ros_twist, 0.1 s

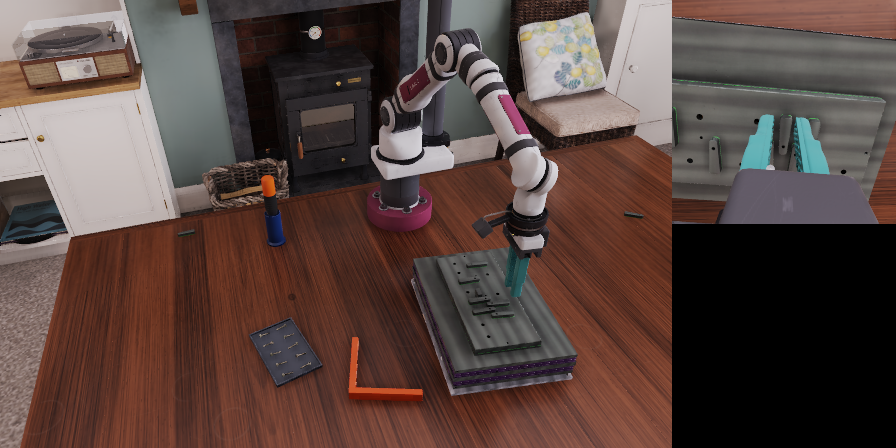R 463 60 888, 1 0 -100, 99 -12 1, 17. Camera 1127 -416 1604, -79 17 -59, 25 97 -5

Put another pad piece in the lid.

twist: {linear: {x: -0.035, y: 0.137, z: 0.023}, angular: {x: 0.00, y: 0.00, z: -0.15}}
gripper: {position: 0.021}
